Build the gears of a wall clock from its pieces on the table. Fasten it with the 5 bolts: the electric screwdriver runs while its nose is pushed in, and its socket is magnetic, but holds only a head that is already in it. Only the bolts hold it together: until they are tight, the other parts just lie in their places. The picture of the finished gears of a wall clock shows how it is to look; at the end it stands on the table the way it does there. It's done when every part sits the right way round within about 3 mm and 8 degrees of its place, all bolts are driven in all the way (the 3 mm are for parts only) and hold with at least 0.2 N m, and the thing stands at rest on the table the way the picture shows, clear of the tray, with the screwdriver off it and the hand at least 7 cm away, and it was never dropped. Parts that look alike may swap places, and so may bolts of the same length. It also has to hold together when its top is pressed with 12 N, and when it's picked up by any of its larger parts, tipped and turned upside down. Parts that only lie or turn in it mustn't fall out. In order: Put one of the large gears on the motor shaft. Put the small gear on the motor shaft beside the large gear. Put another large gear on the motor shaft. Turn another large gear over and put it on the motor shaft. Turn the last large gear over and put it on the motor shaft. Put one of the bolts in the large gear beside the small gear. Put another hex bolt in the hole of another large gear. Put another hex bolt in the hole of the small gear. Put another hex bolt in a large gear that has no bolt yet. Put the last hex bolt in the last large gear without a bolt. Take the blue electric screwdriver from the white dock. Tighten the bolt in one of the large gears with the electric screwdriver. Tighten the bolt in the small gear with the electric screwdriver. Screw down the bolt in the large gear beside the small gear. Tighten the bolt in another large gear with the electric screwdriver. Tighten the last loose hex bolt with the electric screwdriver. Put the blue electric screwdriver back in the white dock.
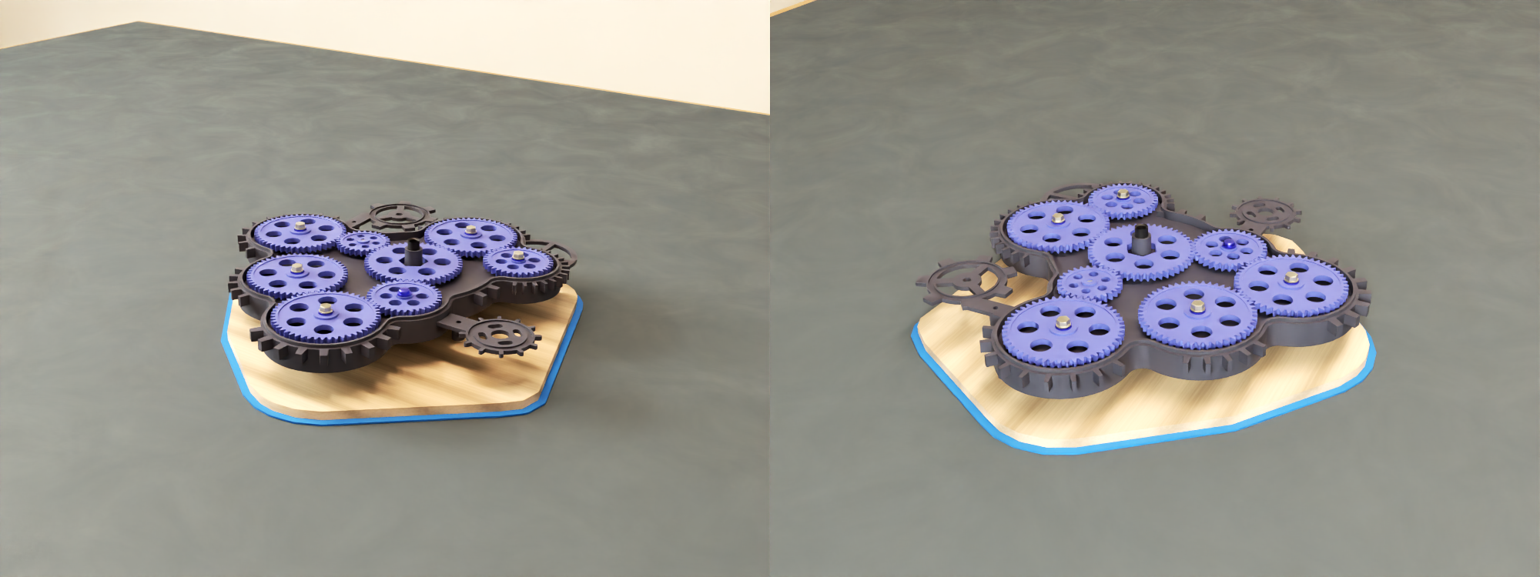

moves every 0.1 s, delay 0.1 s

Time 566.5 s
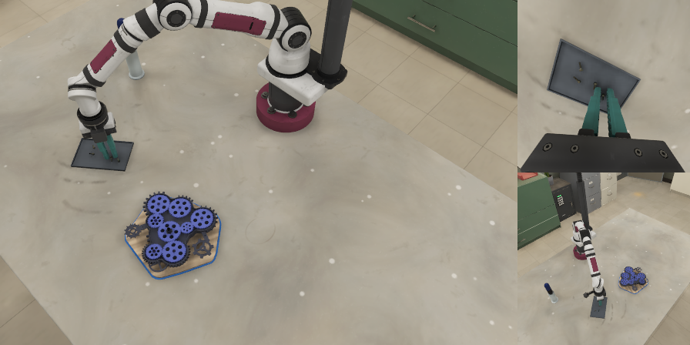C555 R402755439499600499597501526010

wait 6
R500503500500500500489
hold
hold
hold
hold
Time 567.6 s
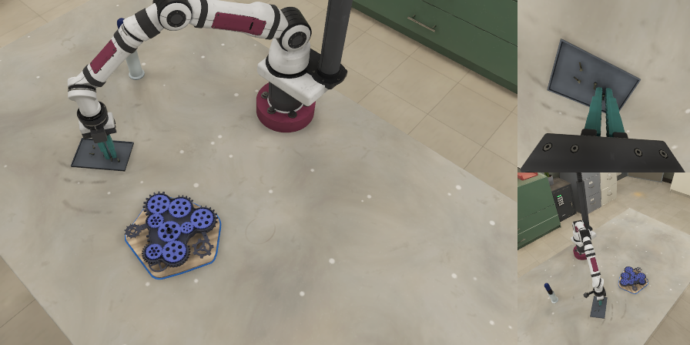C555 R402755439499600499597501526006

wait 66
R500502500
R500495499
R501487498501499500500
R508480492506496499500
R516476483511491498500
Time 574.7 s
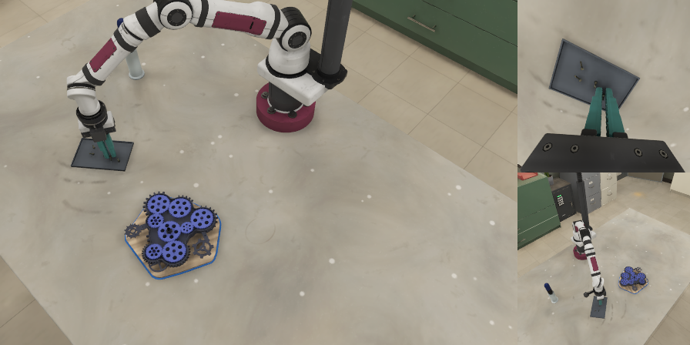C555 R402753439499600500596501526006

R524475474518486498500
R530475467522482499500
R532479463525481502500
R530483462525480505500
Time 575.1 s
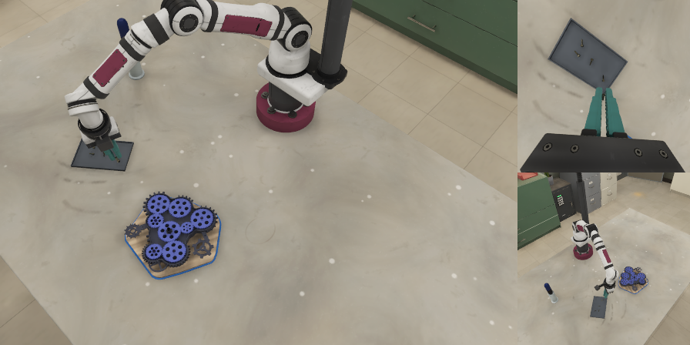C555 R410744431500598518592493540006

R530487461524479509500
R530488461523478512500
R530489459521477516500
R529490456518477518500
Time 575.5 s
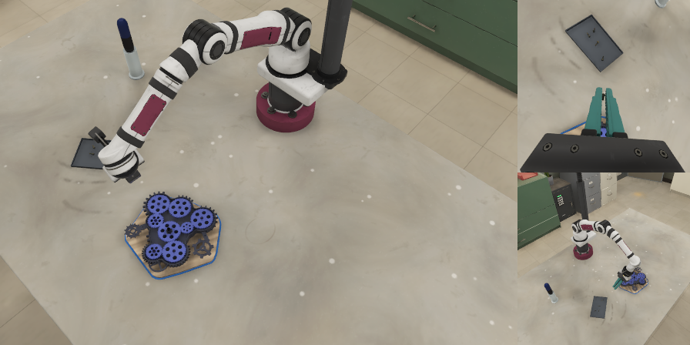C555 R424737414477584550576483563006

R529493455515476521500
R529496454512474522500
R529498452509472523500
R528500450505471524500
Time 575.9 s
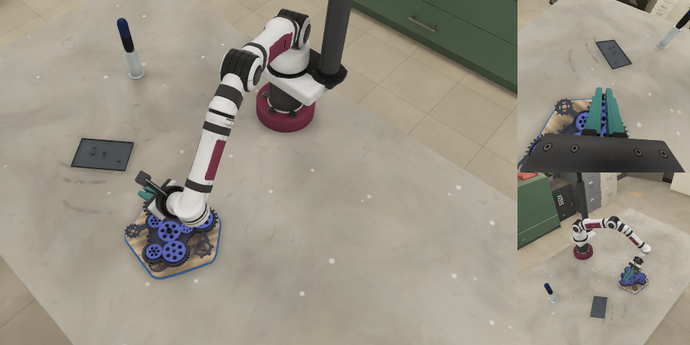C555 R436734396438559552555485582006

R528503450501471524500
R529506451498471522500
R525509458497474518500
R519511467497478513500
